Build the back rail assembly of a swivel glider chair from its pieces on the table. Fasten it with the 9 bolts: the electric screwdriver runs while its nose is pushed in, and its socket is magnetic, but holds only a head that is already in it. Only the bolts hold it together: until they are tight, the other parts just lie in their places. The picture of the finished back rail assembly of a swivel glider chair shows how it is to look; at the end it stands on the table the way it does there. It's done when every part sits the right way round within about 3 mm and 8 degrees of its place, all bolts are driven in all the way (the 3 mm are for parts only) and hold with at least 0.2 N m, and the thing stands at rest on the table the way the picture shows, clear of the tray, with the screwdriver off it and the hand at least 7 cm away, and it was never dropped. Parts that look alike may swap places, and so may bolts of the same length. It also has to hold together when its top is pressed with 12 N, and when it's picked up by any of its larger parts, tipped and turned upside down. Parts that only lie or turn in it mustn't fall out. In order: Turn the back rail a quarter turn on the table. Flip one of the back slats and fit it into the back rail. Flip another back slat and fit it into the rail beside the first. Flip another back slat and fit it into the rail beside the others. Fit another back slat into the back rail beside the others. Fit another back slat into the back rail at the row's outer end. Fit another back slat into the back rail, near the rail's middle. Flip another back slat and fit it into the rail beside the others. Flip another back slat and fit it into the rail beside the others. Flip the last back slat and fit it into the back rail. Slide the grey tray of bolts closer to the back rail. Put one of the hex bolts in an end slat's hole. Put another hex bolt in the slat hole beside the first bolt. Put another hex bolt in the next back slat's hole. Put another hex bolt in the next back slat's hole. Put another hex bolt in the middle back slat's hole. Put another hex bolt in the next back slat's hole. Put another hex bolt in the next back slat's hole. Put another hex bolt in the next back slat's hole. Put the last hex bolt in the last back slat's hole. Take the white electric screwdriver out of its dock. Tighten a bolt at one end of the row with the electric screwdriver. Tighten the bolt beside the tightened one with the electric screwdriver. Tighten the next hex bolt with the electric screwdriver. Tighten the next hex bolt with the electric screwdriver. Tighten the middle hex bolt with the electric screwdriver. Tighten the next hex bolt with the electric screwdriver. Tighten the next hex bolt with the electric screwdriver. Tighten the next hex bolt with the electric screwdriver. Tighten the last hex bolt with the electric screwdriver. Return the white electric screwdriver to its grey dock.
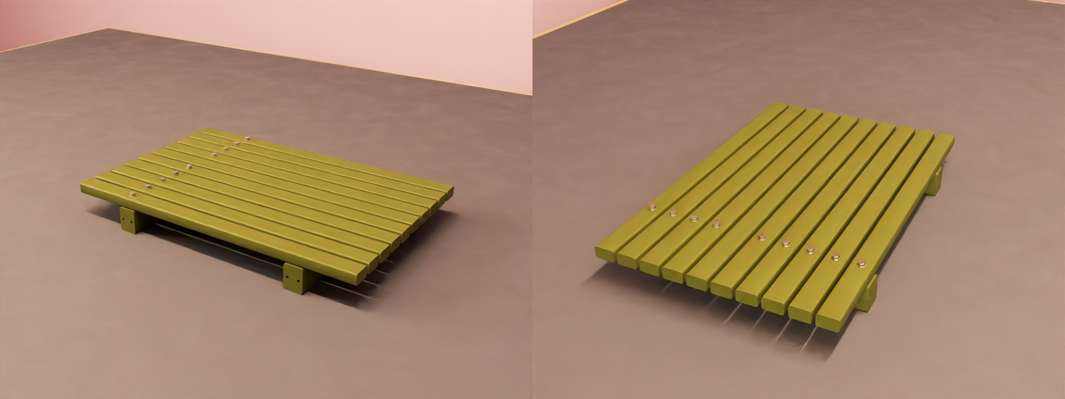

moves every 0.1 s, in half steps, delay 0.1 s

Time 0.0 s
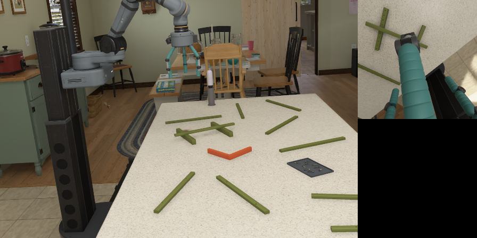C516 R501588726500600500493500400128e453491751

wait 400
R500504500
R500512500e500512500
R500524500e500526500
R500534500e498536501
R500544500e498546501
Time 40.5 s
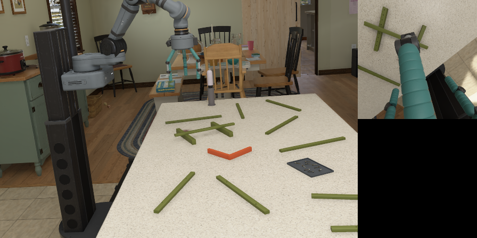C516 R501593726500600500493500400128e453496751

R500554500e500554500
R500560500e498564501
R500564500e496572500
R500568500e493580499
R500570500e488588498
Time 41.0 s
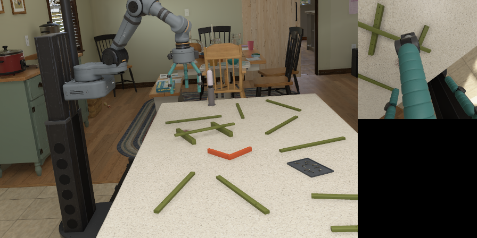C516 R501610725499600500493500400128e455510751

R501568502e484592498
R501564502e477594497
R501560502e473594494
R500552500e469590489
R500542500e465582484
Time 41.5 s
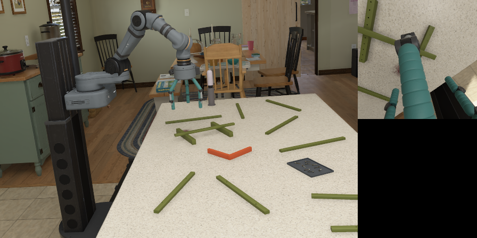C516 R501627725500600501493501400128e457526753

R499532503e464570483
R499522503e465558484
R500510500e470548487
Re476536490
Re484524494
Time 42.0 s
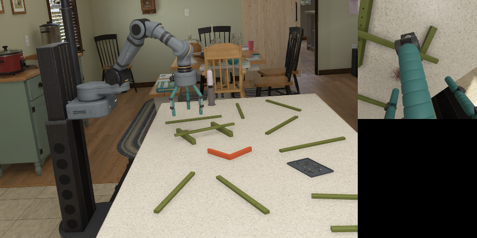C516 R501632725500600499493499400128e454534751

hold
hold
hold
hold
hold
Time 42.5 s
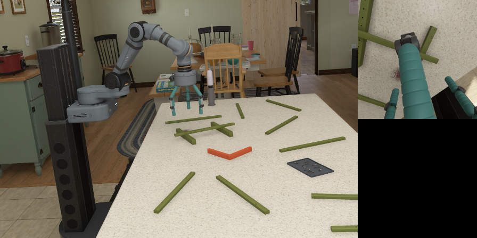C516 R501632726500600500493500400128e453536751

hold
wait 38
R503502501500498500460
R510504502500494500460
R519506505500486500460
R533510506500478500460
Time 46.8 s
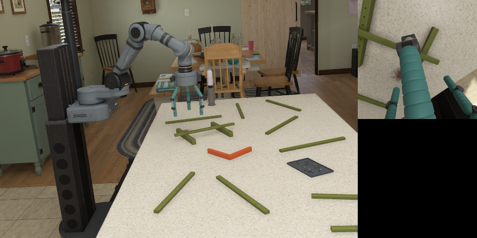C516 R504633726500600500498500400114e455537750

R545514509500472500460
R555518511500466500460
R555516511500464500460
R548514510500468500464
R536512509501476497500
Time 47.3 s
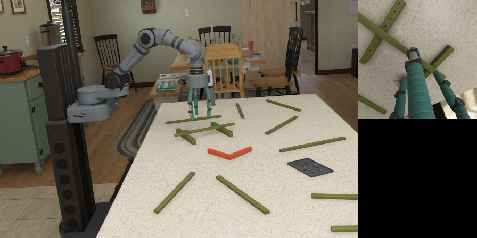C516 R517637729498600500528500404068e465546749

R526508504501484497500
R514504503499490498500
hold
hold
hold
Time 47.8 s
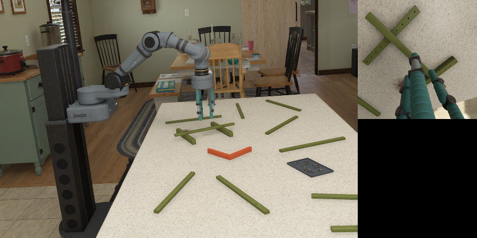C516 R520638730499600499536500407051e468548749

hold
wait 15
R500500500500500500496
R500504500
R499512498
R499524498
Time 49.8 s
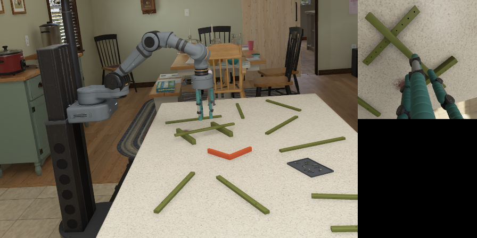C516 R520639730499600499536500407046e468548749

R502534499
R503540501
R502544499
R501540497
R502530499
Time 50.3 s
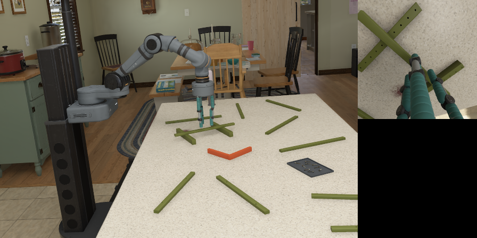C516 R521649729499600500536500407046e471552748

R501518502
R501510502
R500506500
hold
hold
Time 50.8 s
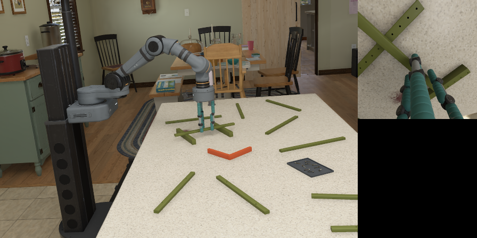C516 R521653729499600499536500407046e472553748

R500500500500500500460
R500500500500500500460
R500500500500500500460
R500500500500500500461
hold
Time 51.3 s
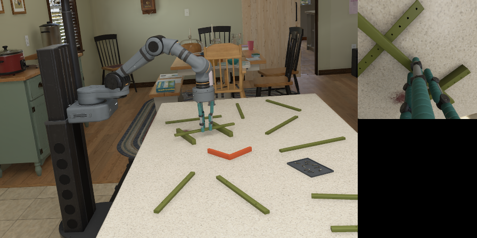C516 R521653729499600499536500407029e472553748

hold
hold
hold
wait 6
R500496500
R500492500
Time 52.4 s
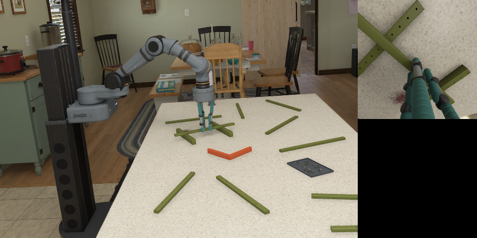C516 R521653729499600499536500407028e472553748

R500482500
R497474499502504499500
R496468500502510499500
R496470500500518500500
R492478501500526500500
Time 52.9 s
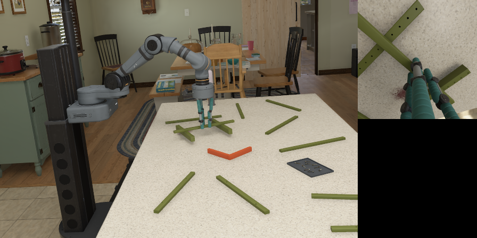C516 R520647729499600500531500405028e470550748

R490488502500534500500
R490496502500538500500
R489500505500538500500
R489500505500538500500
R488498503502540499500
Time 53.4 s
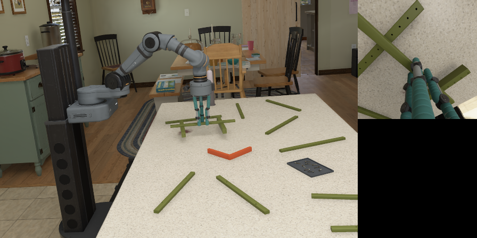C516 R518646730499600500497500400028e468548750

R488498503502540499500
R488498503500540500500
R488498503500540500500
R488498503500540500500
R487498501500540500500
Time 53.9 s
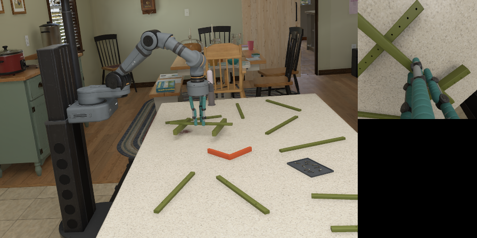C516 R514646731499600500459500409028e466546751

R488498503500538500500
R488498503499538498500
R488498503499540498500
R488498503500540500500
R488498503500540500500
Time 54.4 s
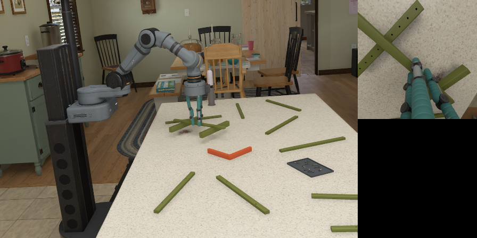C516 R511646732500600500428500431028e464544753

R488498503500540500500
R488496503500540500500
R487498501500538500500
R490500502500536500500
R490504502500534500500
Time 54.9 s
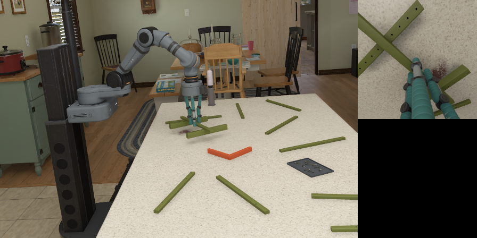C516 R508646732500600500407500463028e462543755

R493512503500526500500
R494516502497516499500
R498520501497508499500
R498518501500504500500
R499514498
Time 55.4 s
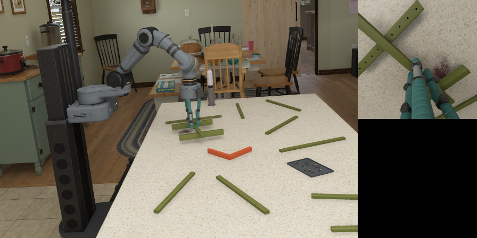C516 R506650733500600500402500481028e463544755

R499506498
hold
hold
hold
hold
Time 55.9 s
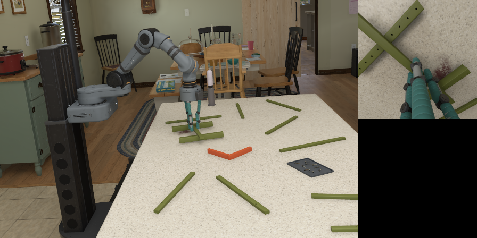C516 R506652733500600500402500481028e463544755

hold
R500502500
R500504500
R500506500
R501504502
R499504503
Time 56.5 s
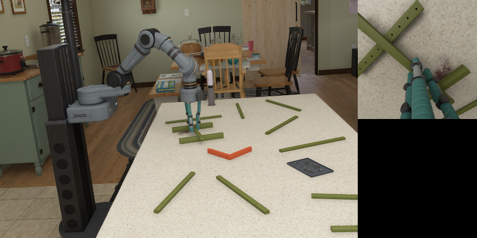C516 R506653733500600500402500481028e464545755

R500498500
hold
hold
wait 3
R500500500500500500516
hold
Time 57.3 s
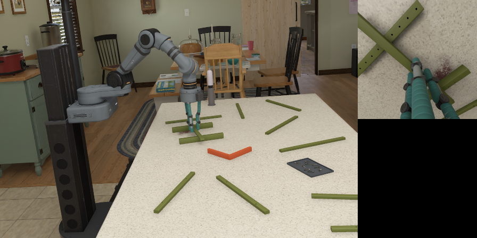C516 R506653733500600500402500481028e464545754

hold
hold
hold
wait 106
R500500500500500500505
R500494500
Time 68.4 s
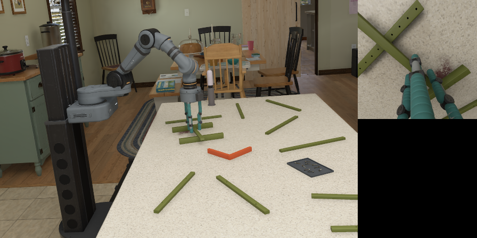C516 R506653733500600500402500481045e464545755

R500486500
R500474500500500500497
R499462498500500500487
R498454496
R496454495501500497500
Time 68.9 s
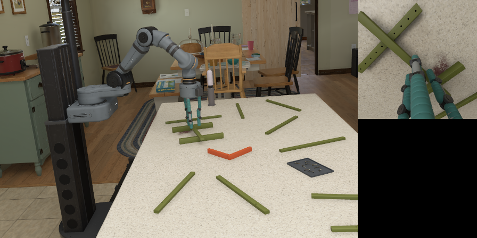C516 R506645732500600500402500481036e461542756

R496464495
R494478496
R497490497500500500500
hold
hold
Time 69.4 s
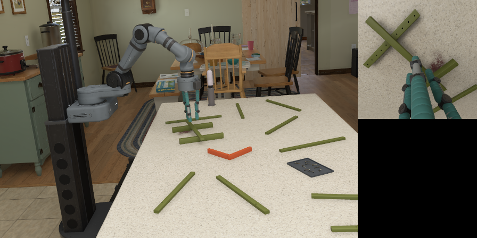C516 R505639731502600501402502481036e457539756

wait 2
B500501500
B500506500
B500515500
R499500503 B500525500
B500534500
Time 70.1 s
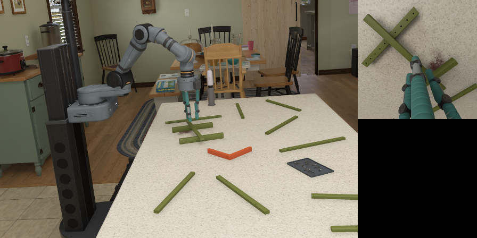C516 R505639735502600501402502481036e458539762

B500543500
B500551500
B500557500
B500561501
B500565501
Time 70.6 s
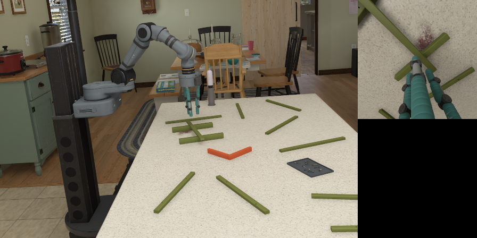C516 R507639762502600501402502481036e460539790

B500567500
B500567500
B500566500
B500564500
B500561500
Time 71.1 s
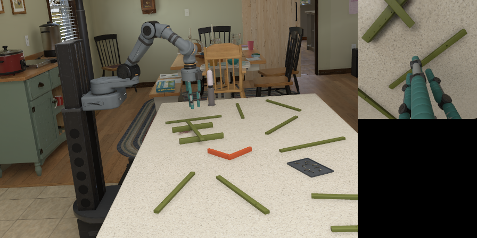C516 R510639799502600500402502481036e463539827

B500556500
B500549500
B500541500
B500533501
B500524501
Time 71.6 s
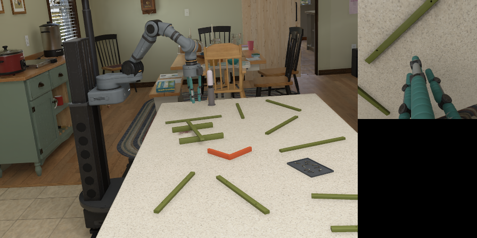C516 R512639826502600500402502481036e465539852

B500514500
hold
R501500497502500499500
hold
R500500500
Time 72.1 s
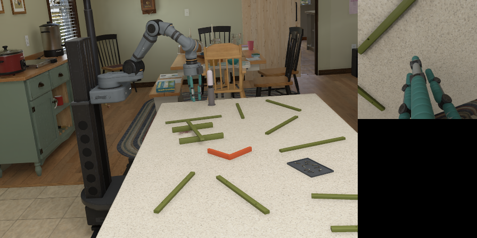C516 R513639831502600501402502481036e465539855

hold
hold
hold
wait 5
R497496497499500498500
R490488491500500496500
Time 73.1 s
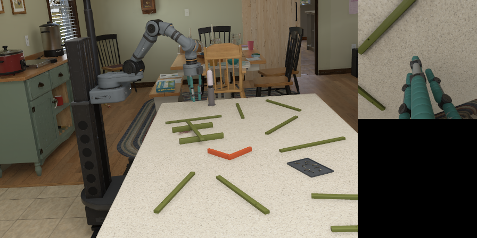C516 R513639831502600501402502480036e464538856

R477476482501500493500
R466464467503502488500
R456456458504502483500
R447448453504502479500
R443448453504502479500
